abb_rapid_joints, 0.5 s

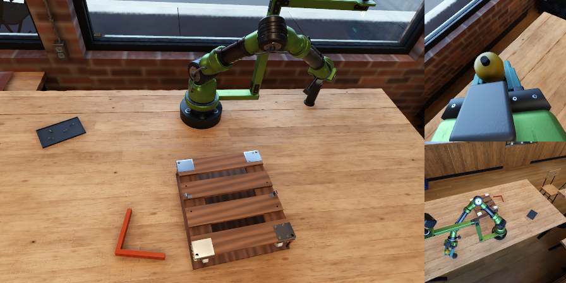R joints -38 43 57 108 31 26 -103, -75 508 145, -65 49 -58, 61 79 -1, 40. Camera 837 -120 778, -66 14 -74, 12 99 8
MoveAbsJ [-37.8,42.5,56.7,107.6,30.6,25.9,-103.3], vmax, fine, tool0;
g_MoveTo 40.2;

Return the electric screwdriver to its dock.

MoveAbsJ [-38.0,44.2,56.6,107.8,30.7,24.4,-103.8], vmax, fine, tool0;
g_MoveTo 70.2;
